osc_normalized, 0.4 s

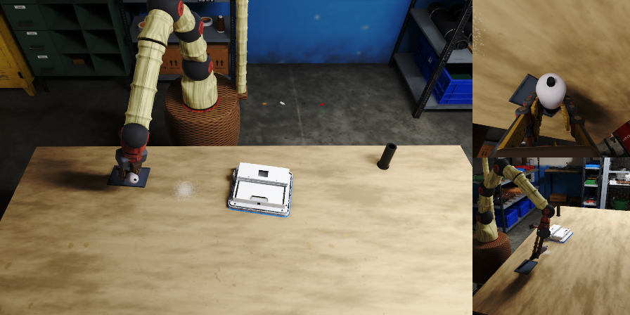R 537 -225 850, -19 -32 -93, 58 -80 16, 29. Base. Camera 1373 171 1893, -66 0 -75, 0 100 0

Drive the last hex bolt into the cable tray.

[0.022, 0.023, 0.024, 0.000, 0.000, 0.000, 1.00, 0.000, 0.000, 0.000]
